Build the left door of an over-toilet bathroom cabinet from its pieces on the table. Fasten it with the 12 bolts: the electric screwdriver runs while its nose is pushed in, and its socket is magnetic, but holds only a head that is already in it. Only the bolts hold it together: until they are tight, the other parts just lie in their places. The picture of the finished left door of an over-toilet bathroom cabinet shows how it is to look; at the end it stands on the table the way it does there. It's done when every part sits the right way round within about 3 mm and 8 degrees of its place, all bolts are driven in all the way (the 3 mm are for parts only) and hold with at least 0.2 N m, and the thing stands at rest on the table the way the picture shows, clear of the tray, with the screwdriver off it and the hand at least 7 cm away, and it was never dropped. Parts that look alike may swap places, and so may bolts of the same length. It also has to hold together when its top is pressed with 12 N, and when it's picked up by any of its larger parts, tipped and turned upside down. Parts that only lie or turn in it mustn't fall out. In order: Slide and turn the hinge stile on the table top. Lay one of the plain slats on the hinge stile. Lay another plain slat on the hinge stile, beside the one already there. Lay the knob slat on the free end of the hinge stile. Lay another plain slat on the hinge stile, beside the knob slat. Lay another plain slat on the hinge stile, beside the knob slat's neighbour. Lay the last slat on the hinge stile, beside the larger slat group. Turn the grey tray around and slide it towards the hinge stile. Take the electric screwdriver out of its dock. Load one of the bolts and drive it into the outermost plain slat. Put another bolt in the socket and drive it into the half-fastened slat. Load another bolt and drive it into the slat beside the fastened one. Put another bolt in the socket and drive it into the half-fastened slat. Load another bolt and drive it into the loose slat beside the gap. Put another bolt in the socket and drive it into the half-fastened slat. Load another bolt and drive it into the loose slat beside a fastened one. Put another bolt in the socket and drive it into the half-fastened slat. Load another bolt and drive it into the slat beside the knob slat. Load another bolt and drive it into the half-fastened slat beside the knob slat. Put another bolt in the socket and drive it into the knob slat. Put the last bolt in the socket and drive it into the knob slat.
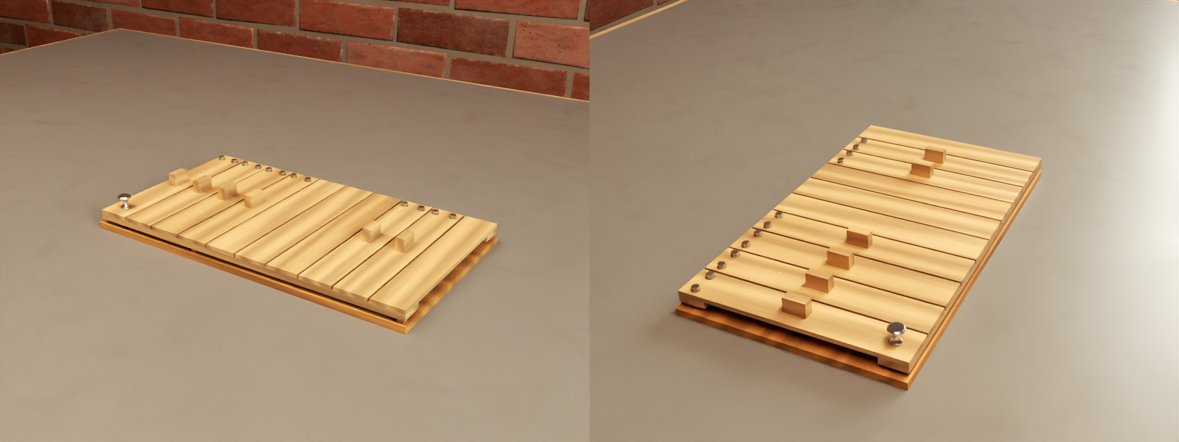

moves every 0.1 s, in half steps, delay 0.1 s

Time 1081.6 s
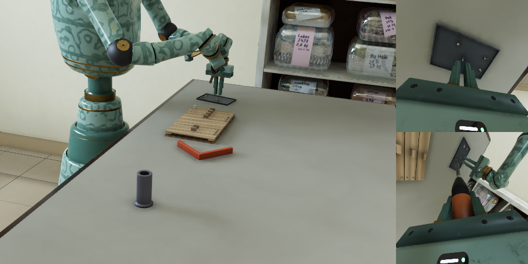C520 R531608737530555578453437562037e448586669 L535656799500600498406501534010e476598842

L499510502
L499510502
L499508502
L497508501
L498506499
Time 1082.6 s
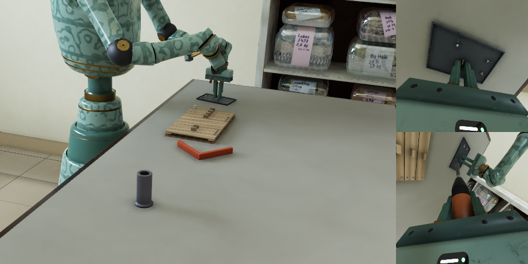C520 R531608737530555578453437562037e448586669 L534661799500600497406501534010e475598841

hold
hold
L497500501
hold
hold
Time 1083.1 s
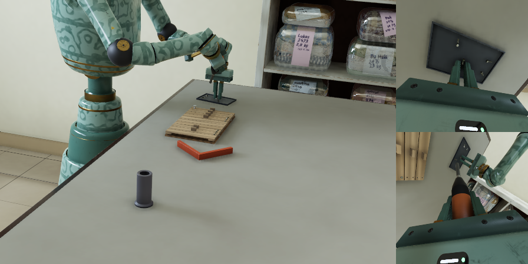C520 R531608737530555578453437562037e448587669 L534661799500600497406501534010e475598841

L500498500500500500497
hold
L500498500501498498497
hold
L497500501500500500500
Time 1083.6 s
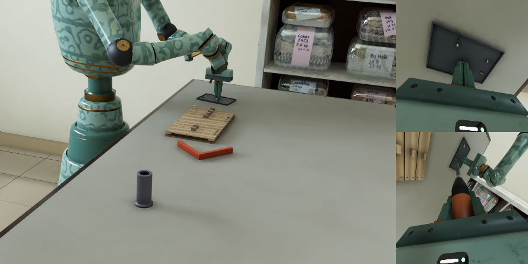C520 R531608737530555578453437562037e448586669 L535661799500600498406501533002e475598841

hold
hold
L500500500500500500509
hold
hold
hold
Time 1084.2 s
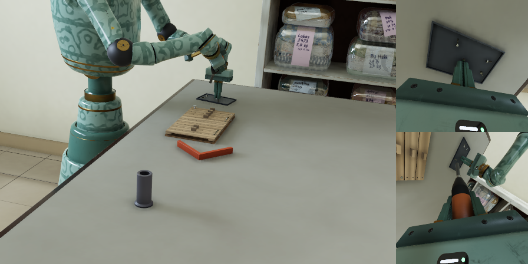C520 R531608737530555578453437562037e448586669 L534661799500600497406501533002e475598841

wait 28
L497498501500500500490
R499500502 L498488499
R498502503 L498474499
R497504505 L498460496496498499500
R497504505 L494454494487492501500
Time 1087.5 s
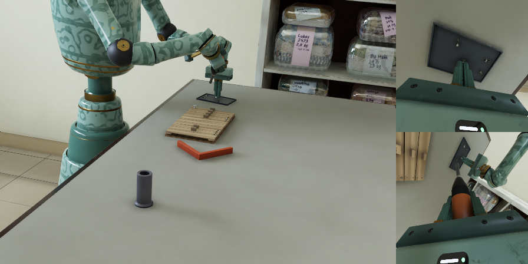C520 R531609738530555578453437562037e448587669 L534657799501600497406502533002e475598842

R496506507 L490462489480486501500
R496508507 L487476484475484502500
R495508508 L484486480470482502500
R495508511 L485488476467480503500
R495510511 L484488470467478503500
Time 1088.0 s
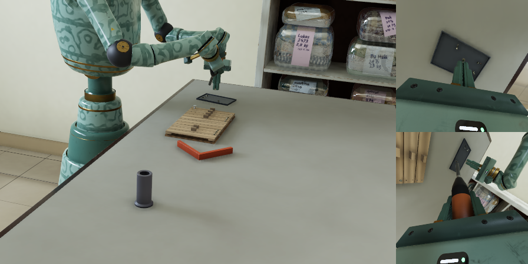C520 R530611739530555578453437562037e447588670 L532650795501598479402505521002e471599846

R495512511 L482488465469480504500
R495512511502500501500 L481490459470480502500
R497510512 L481492449468480501500
R498508511 L479494441468480501500
R496506509 L478494435468480501500
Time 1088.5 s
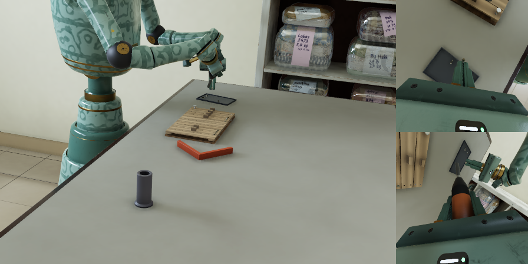C520 R529615743530554579454436561037e447590673 L527647783506586449400506498002e459603845

R497506508 L477496437470480502500
R497506508 L479498444475482502500
R498506506 L483498456480486501500e463512469
R498504506 L489498466484490499500
R498502503 L493498478490494501500
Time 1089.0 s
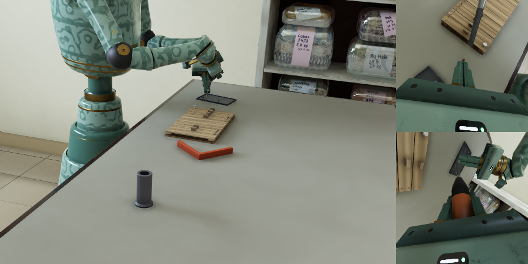C520 R529617745529554579453436561037e446591674 L522646770513574433402501482002e450606839

L497498491
hold
hold
hold
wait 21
L498498499501500498509
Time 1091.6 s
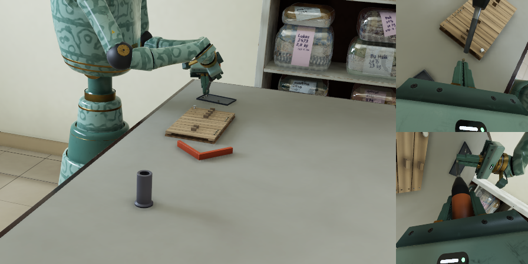C520 R529618745530554579454436561037e446591675 L521646767514571431402500480002e448607837

L498496496504500501500
L499494494511500502500
L501494491515500503500
L499492490517500504500
L499488490513500502500
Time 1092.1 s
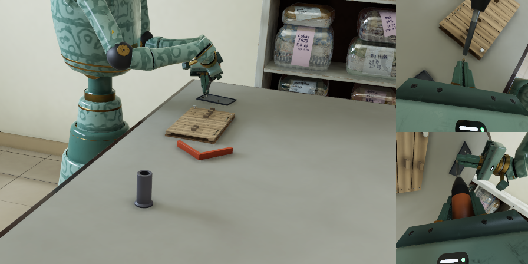C520 R529618745530554579454436561037e446591675 L521645765514575436402501480002e450607835

L501488491509500501500
L502488489
L502486487
L501482484
L501482484494500498509
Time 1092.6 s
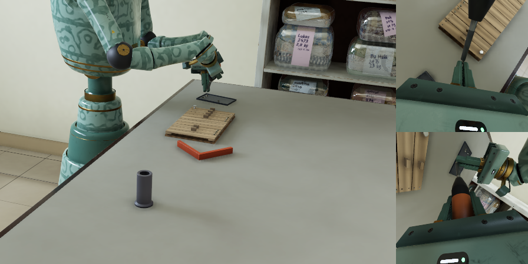C520 R529617745530554579454436562037e446591674 L522642763513581442402501480003e454607832

L502486487481500497509
L500490488470500495500
L504492491474500495500
hold
L502492494
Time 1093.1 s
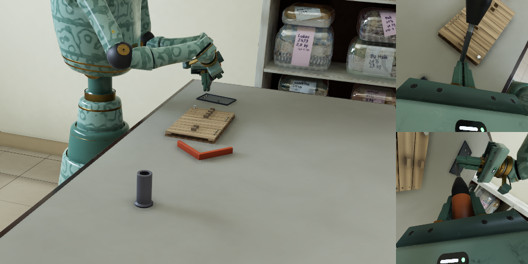C520 R529617744530554578453437562037e446590674 L522641761514572433402500480003e451607834

L501490496
L499490494
L499492494
L499496497
L500498500
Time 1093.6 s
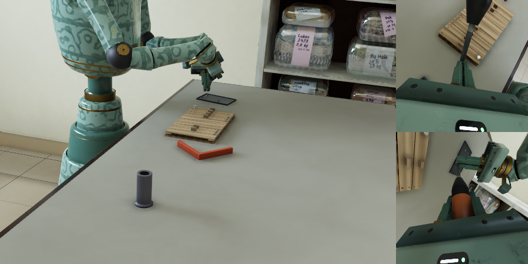C520 R529617744530554578453437562037e446590674 L522641762514572432402500480003e451607834

L499500502
L499500502
L499500502497500498500
hold
hold
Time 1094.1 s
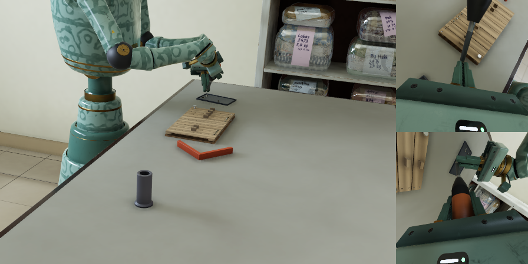C520 R529617745530554579454436562037e446591674 L522642763515571431402501480003e450607835

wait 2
L499500502
L499508509
L499514516
L498514518
L498510513
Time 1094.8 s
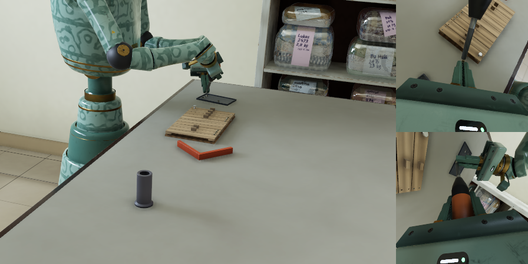C520 R529618745529554579454436561037e446591675 L522644765515570430402501480003e449607836

L499506504
hold
L498500499
hold
hold
hold
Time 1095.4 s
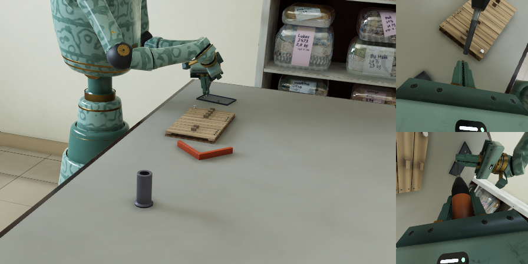C520 R529618745530554579454436561037e446591675 L521646766515570431402501480003e449607837

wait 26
L499496497
L502488494
L501484491
L501484491
L501484491
L501486491
